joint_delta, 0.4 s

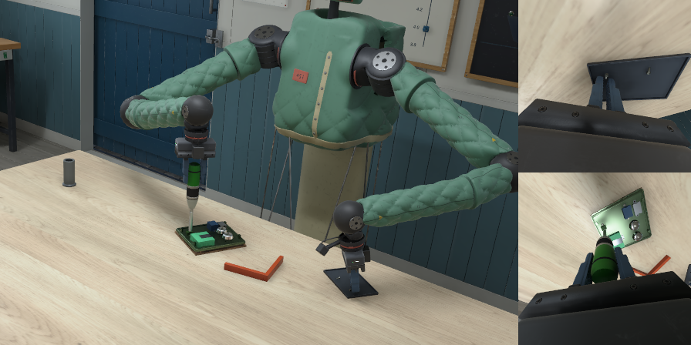R joints 59 30 -62 109 68 -108 17, 708 -45 203, 0 0 -100, -79 61 0, 36. L joints 43 67 -63 109 65 -91 166, 628 477 22, -12 17 -98, -81 -58 0, 8. Torso joints 717. Base. Camera 2083 1066 898, -79 -51 -35, -57 82 9

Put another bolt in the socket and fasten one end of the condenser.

R501500500500501499500490 L496499499498497504499501 B500500500
